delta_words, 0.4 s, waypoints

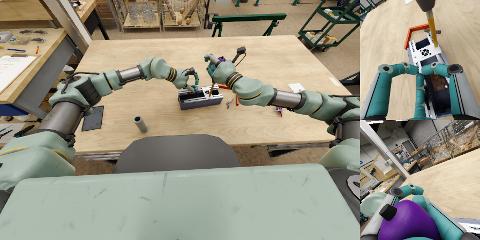R 114 328 486, -54 4 84, 39 90 21, 10, tips 0 -1 136, -14 -8 56, 18 -12 84. L 88 469 468, 79 59 15, 24 -7 -97, 8, tips 0 12 133, 10 -6 132, -10 -6 132. Base. Camera 572, 0 87 49, 100 0 0

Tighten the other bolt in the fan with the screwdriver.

R down 4 tipaway 0 close 10t499502499i527521463m461513438 L right 0 close 1i500500500m501500500 B500500500
